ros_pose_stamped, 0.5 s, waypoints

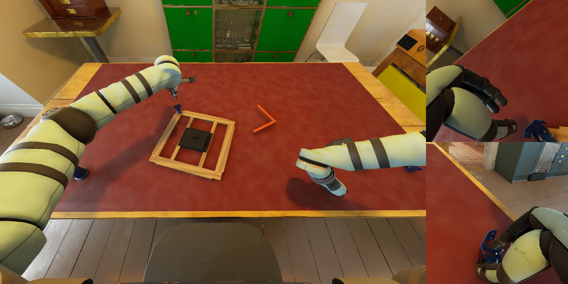R 319 -429 14, 27 -43 -86, -85 -53 0, 10, tips 13 22 104, 13 51 105, 5 38 53. L 701 174 113, 7 2 -100, -89 -44 -7, 19, tips 13 -23 105, 18 -55 105, 3 -55 105. Base. Head 0 46. Camera 171 -1 536, 54 0 -84, 0 -100 0
right_pose: {position: {x: 0.3195, y: -0.4294, z: 0.0139}, orientation: {x: 0.843, y: -0.469, z: 0.232, w: 0.128}}
right_gripper: {position: 0.0098}
right_thumb: {thumb_x: 0.0131, thumb_y: 0.0223, thumb_z: 0.1041}
right_index: {index_x: 0.0130, index_y: 0.0513, index_z: 0.1050}
right_middle: {middle_x: 0.0055, middle_y: 0.0380, middle_z: 0.0526}
left_pose: {position: {x: 0.7014, y: 0.1738, z: 0.1131}, orientation: {x: -0.850, y: 0.526, z: -0.026, w: 0.027}}
left_gripper: {position: 0.0194}
left_thumb: {thumb_x: 0.0130, thumb_y: -0.0235, thumb_z: 0.1045}
left_index: {index_x: 0.0181, index_y: -0.0554, index_z: 0.1053}
left_middle: {middle_x: 0.0035, middle_y: -0.0555, middle_z: 0.1049}
base: {forward: 0.0000, left: 0.0000, turn_left: 0.000}
head: {pan: -0.002, tilt: 0.802}

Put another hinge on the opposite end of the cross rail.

right_pose: {position: {x: 0.3214, y: -0.4195, z: 0.0616}, orientation: {x: 0.835, y: -0.483, z: 0.229, w: 0.131}}
right_gripper: {position: 0.0000}
right_thumb: {thumb_x: 0.0138, thumb_y: 0.0353, thumb_z: 0.1005}
right_index: {index_x: 0.0149, index_y: 0.0394, index_z: 0.1007}
right_middle: {middle_x: 0.0054, middle_y: 0.0375, middle_z: 0.0527}
left_pose: {position: {x: 0.7013, y: 0.1737, z: 0.1132}, orientation: {x: -0.850, y: 0.526, z: -0.026, w: 0.027}}
left_gripper: {position: 0.0195}
left_thumb: {thumb_x: 0.0130, thumb_y: -0.0237, thumb_z: 0.1045}
left_index: {index_x: 0.0181, index_y: -0.0555, index_z: 0.1053}
left_middle: {middle_x: 0.0035, middle_y: -0.0555, middle_z: 0.1048}
base: {forward: 0.0000, left: -0.0001, turn_left: 0.001}
head: {pan: -0.004, tilt: 0.802}
